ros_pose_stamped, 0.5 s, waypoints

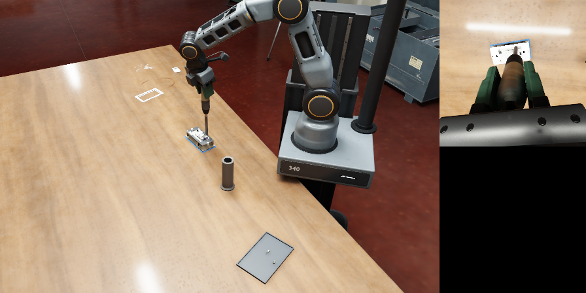R 27 -393 228, -21 16 -96, 62 79 0, 30. Base. Camera 1202 -32 934, -76 -20 -61, -25 97 0
pose: {position: {x: 0.0265, y: -0.3928, z: 0.2281}, orientation: {x: -0.323, y: -0.937, z: -0.042, w: 0.127}}
gripper: {position: 0.0301}
base: {forward: 0.0000, left: 0.0000, turn_left: 0.000}

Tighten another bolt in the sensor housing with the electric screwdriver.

pose: {position: {x: 0.0276, y: -0.3935, z: 0.2332}, orientation: {x: -0.322, y: -0.937, z: -0.041, w: 0.127}}
gripper: {position: 0.0000}
